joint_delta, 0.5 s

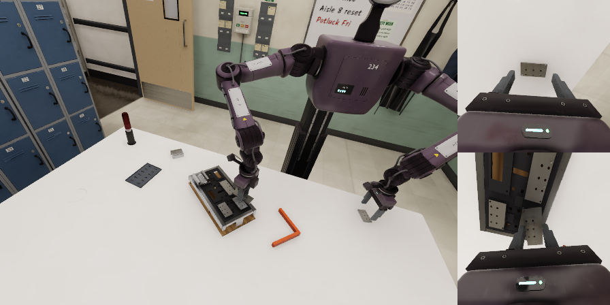R joints 56 70 -80 95 -68 -13 54, 417 -386 104, 0 0 -100, -84 54 0, 36. L joints 73 43 -116 105 -56 -21 -121, 365 180 50, 0 -1 -100, -100 -2 0, 78. Torso joints 820. Base. Camera 993 -454 753, -79 -1 -61, -8 99 9

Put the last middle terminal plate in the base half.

R474585524421524572515465 L501496499497497501497500 B500500500
